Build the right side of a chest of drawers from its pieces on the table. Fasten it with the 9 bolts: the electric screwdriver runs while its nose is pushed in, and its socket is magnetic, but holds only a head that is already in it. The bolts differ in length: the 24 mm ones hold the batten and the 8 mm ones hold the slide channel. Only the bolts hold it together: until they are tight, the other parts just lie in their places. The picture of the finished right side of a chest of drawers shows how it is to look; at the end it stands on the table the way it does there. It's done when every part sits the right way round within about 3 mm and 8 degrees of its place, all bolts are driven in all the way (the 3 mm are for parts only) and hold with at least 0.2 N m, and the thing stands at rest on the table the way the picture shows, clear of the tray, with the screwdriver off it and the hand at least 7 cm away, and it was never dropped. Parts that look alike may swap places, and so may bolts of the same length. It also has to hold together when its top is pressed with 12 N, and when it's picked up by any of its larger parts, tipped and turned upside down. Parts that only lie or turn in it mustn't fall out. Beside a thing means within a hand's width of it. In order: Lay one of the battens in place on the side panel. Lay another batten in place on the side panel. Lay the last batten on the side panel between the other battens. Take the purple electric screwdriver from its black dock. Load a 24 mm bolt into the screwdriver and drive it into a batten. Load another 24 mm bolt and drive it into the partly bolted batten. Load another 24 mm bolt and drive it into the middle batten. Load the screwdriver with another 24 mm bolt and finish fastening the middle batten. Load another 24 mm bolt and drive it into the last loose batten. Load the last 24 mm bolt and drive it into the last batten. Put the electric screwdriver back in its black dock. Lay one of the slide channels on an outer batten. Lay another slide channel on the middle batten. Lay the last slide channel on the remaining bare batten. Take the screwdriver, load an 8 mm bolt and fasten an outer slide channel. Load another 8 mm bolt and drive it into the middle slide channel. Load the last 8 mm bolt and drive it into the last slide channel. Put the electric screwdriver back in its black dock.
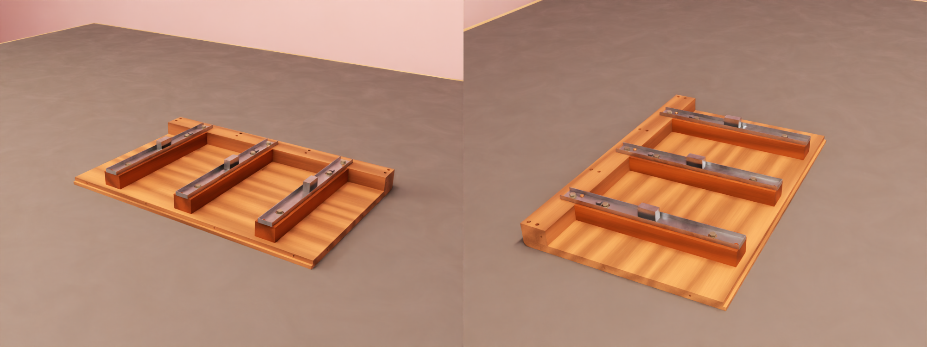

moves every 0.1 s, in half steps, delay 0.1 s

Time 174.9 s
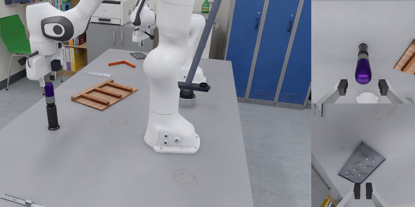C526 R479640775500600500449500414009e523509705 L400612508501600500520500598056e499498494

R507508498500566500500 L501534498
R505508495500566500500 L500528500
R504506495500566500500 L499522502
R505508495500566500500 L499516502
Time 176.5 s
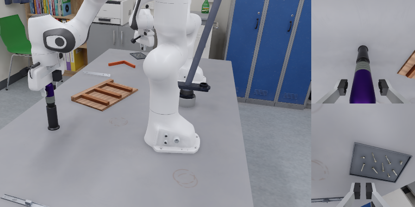C526 R484647772499600500441500581009e513511702 L400621508501600500520500598056e492499496

R501520498500530500500
R502520501500516500500
R502516501
R500508500
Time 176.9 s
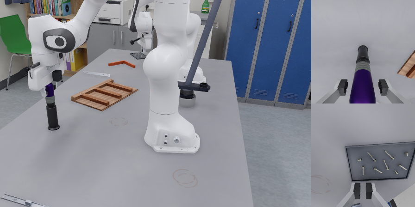C526 R485652772500600500463500593009e509514703 L400621508501600500520500598056e492499496

hold
R500500500500500500500
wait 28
R500504500
R501510502
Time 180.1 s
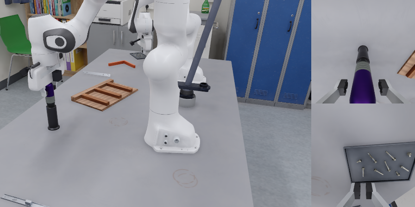C526 R485653772500600500462500593009e509514703 L400621508501600500520500598056e492499496

R502516501500498500500
R502520501
R501520498
R502520501
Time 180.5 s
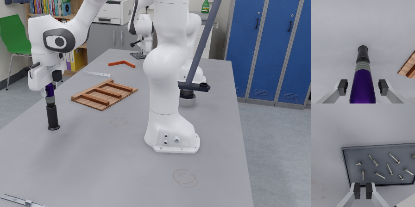C526 R485656772500600500462500592009e508516705 L400621508501600500520500598056e492499496

R501514502
R502514501
R501510498
R501506498
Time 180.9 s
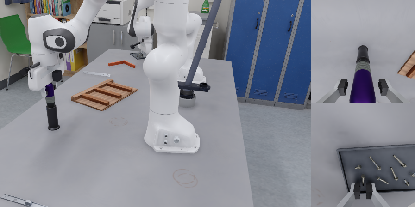C526 R486660772500600500462500592009e506519708 L400621508501600500520500598056e492499496

hold
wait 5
R500502500
hold
R500504500
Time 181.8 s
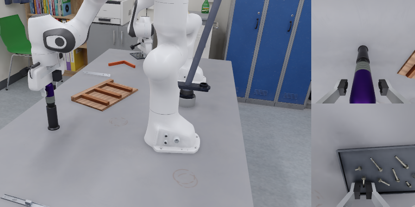C526 R486660772500600500462500592009e506519708 L400621508501600500520500598056e492499496

R499502502
hold
R500502500
hold
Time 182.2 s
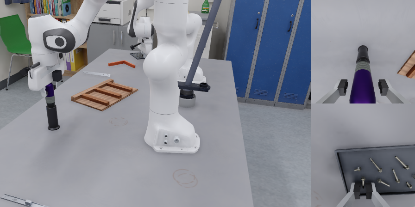C526 R486661772500600500462500592009e506519708 L400621508501600500520500598056e492499496

R500504500
hold
R500504500
hold
R500500500
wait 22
R498500499500500500497 L500500500500500500460
L500500500500500500460
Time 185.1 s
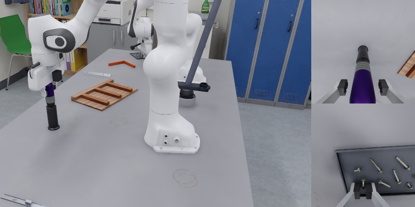C526 R485661772500600500462500592007e506519708 L400621508501600500520500598055e492499496

L500500500500500500460
R502500501500500500497 L500500500500500500460
hold
hold
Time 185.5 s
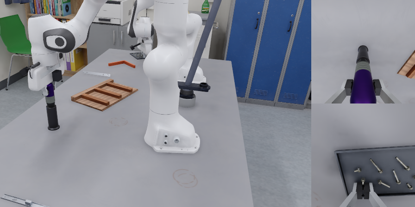C526 R485661772500600500462500592002e506519708 L400621508501600500520500598035e492499496

R498498499500500500505 L500498500
R498490499 L500488500
R498482499 L498474499
R499470498 L498454499
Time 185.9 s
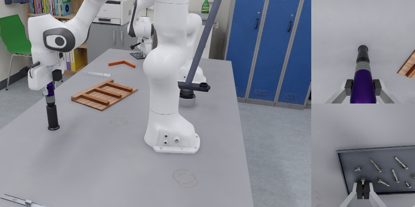C526 R485659772500600500462500592002e506519708 L400620508501600500520500598035e492499496

R496464491496498501500 L500438500
R490460478491494502500 L500422500
R484462460487492502500 L503414503
R477466442482488505500 L504410509
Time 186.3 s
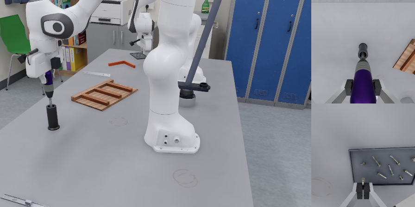C526 R484652769499600496459503591002e510514703 L400607508501600500520500598035e500497493

R473474426476486506500 L503414520
R469482412471482506500 L507428535
R463484402468480510500 L511446549
R461482397467482513500 L517466565
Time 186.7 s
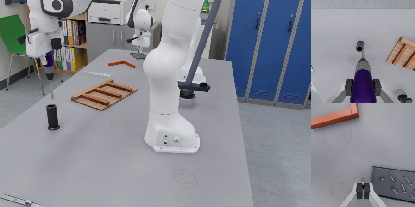C526 R478647752496598478448516584002e515509698 L401590513501600500520500598035e510497490

R462482393467482513500 L523480579
R464482394467482513500 L528486591
R466482395466482515500 L528486598
R463480396466482517500 L528486599
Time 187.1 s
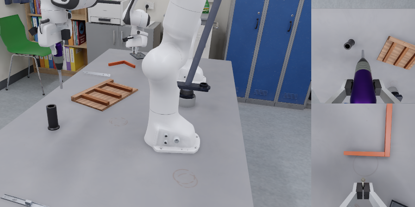C526 R469643727490588453434530569002e519505693 L407586533501600500520500598035e513497492

R461480395466484517500 L529488602
R461482395468484518500 L528490599
R461484395467486520500 L525490596
R459484395467486522500 L520488597
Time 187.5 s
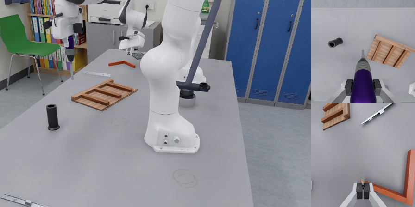C526 R462639708487575436424534555002e519505691 L412584552501600499520500598035e512496494

R459484397467486522500 L520486599
R462484400469488522500 L524488598
R463484402468490524500 L525488594
R463484402468490524500 L527490595
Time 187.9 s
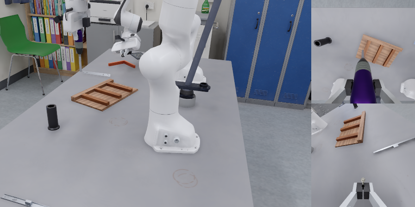C526 R452635684483554418413530538002e514506690 L418582575501600499520500598035e506497501

R460484399468492524500 L527490595
R461484397468494524500 L531488594
R463486396468494524500 L531488594
R463484398470494527500 L531488596
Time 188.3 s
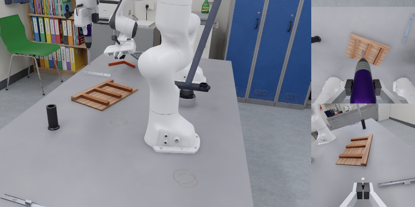C526 R444632662481532407406521526002e507510690 L424579595501600499520500598035e501498508

R463484398470496527500 L529492596
R462486400470498525500 L524492590
R463488402473500523500 L521496579
R468490408476500520500 L515498563
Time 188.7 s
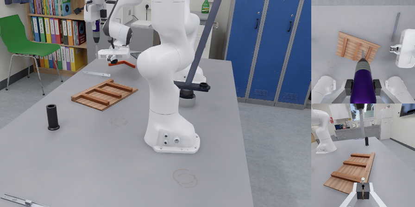C526 R437629644481511403403510520002e501515689 L429578612501600499520501598035e496501514

R474490416479502517500 L512500547
R479490427486502513500 L505502526
R485490437491502508500 L501504513
R488494453
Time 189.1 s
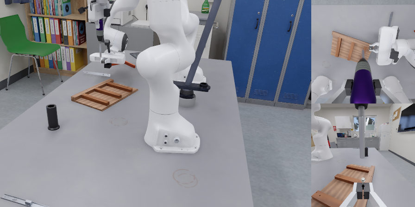C526 R432627627480497402402501520002e493520688 L431579621501600499520500598035e492503520

R493498467498500501500
R496498478 L500496500
R498498487
L500498500
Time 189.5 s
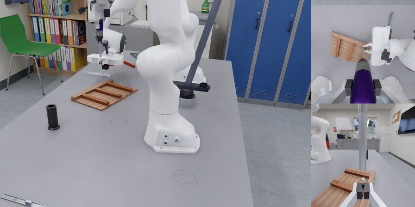C526 R431626620480495402402500520002e492521685 L431579621501600500520500598035e492503520

hold
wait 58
L498500499
L497506497
L497510495
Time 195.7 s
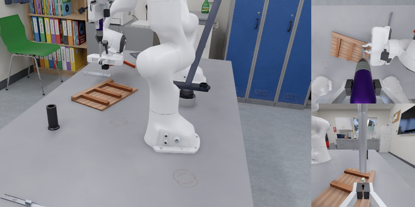C526 R431626620480495402402500520002e492521685 L431580621501600500520500598035e492504520

L499510498
L498506501
L499508502
L500508500
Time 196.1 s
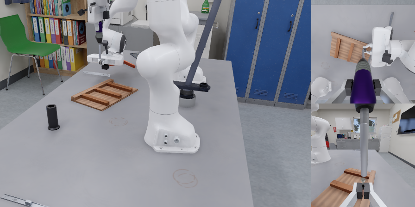C526 R431626620480495402402500520002e492521685 L431582621501600500520500598035e491504521

L500508500
L501508498
L501508498
R501496498 L501508498
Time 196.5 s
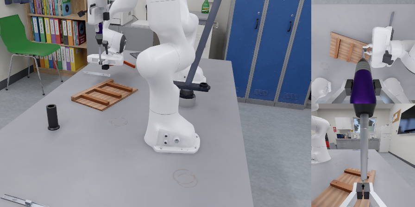C526 R431626620480495402402500520002e492521685 L431583621501600500520500598035e491504520

L500510500
L501510504
hold
R500496500502500499500 L501508502
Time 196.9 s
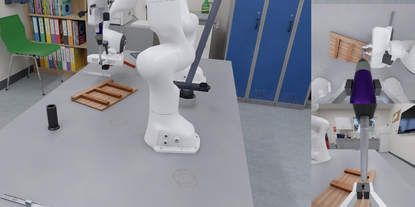C526 R431626620480495402402500520002e492521685 L431584621502600500520500598035e491504521

R501498502511500497500 L500504500
R501498502518500497500 L500502500
R499498502520500497500 L498504499
R499498502515500498500 L501506498
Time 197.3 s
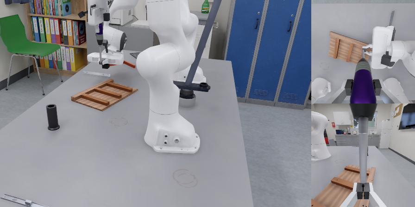C526 R431626621480504402402500520002e494518683 L431584621501600500520500598035e491504521

L501510498
L502510499
L502512501
R500498500496500501490 L503508503
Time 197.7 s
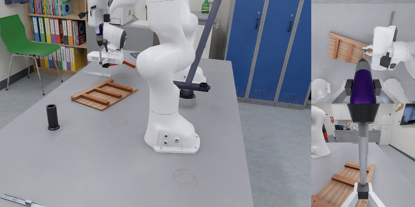C526 R431626621480509402402500520000e497516682 L431585621501600500520500598035e491504521

R500496500489500503500
R499496498482500503500 L501502502
R499496498480500503500 L499496502
R501496498485500502500 L498494501
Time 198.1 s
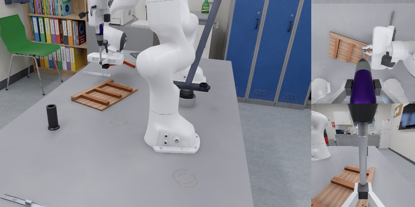C526 R431626620480500402402500520000e494518684 L431585622501600499520501598035e491504521

R500498500491500502500
hold
R500500500500500500505
hold
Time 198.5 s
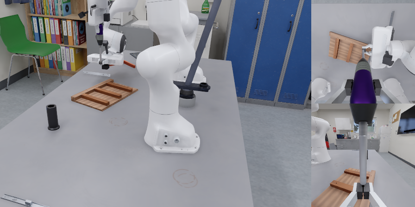C526 R431626620480495402402500520002e492521685 L431584622501600499520500598035e491504522

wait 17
R500500500500500500514
hold
hold
hold
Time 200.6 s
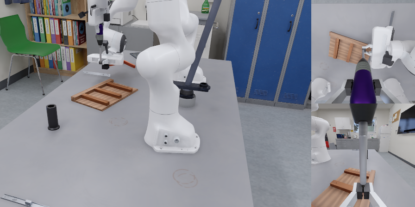C526 R431626620480495402402500520007e492521685 L431584622501600499520500598035e491504522

hold
hold
R501500502
R503500511
R506502524
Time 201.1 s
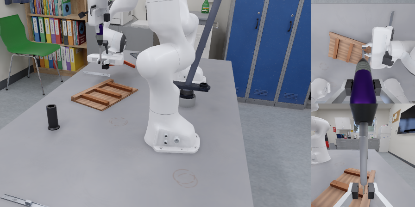C526 R431626620480495402402500520016e492521685 L431585622501600500520500598035e491504521

R508504538503500503500
R512504551507500510495 L504500501
R516504567513500518500 L508508500
R518508582522498525500 L518518501
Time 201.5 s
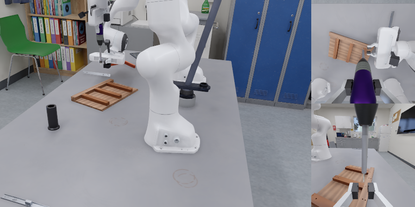C526 R433626628480497402402496520016e494519688 L431585622501600500520500598035e491504521

R523512588530496533497 L527530499
R524514590536496541500 L535542500
R525514594539492546500 L540554499
R522510598543488547500 L540560499
